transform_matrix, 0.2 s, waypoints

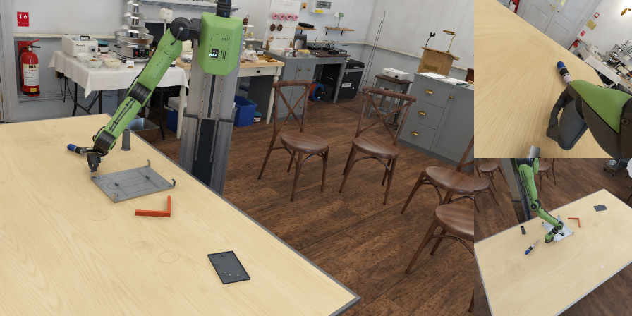R 286 -490 769, -6 -5 -100, -87 -49 7, 0, tips 18 39 106, 19 52 108, 6 45 64, -10 42 57. Base. Camera 1981 -69 1657, -91 11 -40, 5 99 15
matrix: 0.490 -0.870 -0.057 0.286 -0.871 -0.488 -0.046 -0.490 0.013 0.072 -0.997 0.769; gripper: 0.000; thumb: 0.018 0.039 0.106; index: 0.019 0.052 0.108; middle: 0.006 0.045 0.064; ring: -0.010 0.042 0.057
base: 0.000 0.000 0.000

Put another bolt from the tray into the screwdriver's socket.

matrix: 0.491 -0.869 -0.057 0.286 -0.871 -0.489 -0.047 -0.490 0.013 0.073 -0.997 0.770; thumb: 0.018 0.042 0.104; index: 0.020 0.048 0.105; middle: 0.006 0.045 0.065; ring: -0.010 0.041 0.058
